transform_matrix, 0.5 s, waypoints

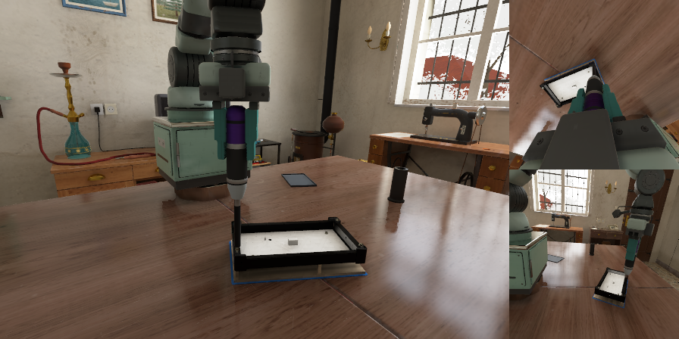R 446 -128 228, -1 1 -100, -61 -79 0, 32. Camera 793 -322 307, -81 53 -27, 54 84 2
matrix: 0.792 -0.610 -0.008 0.446 -0.610 -0.792 0.011 -0.128 -0.013 -0.004 -1.000 0.228; gripper: 0.032

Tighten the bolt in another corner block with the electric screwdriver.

matrix: 0.792 -0.611 -0.008 0.444 -0.610 -0.792 0.011 -0.126 -0.013 -0.004 -1.000 0.227; gripper: 0.022
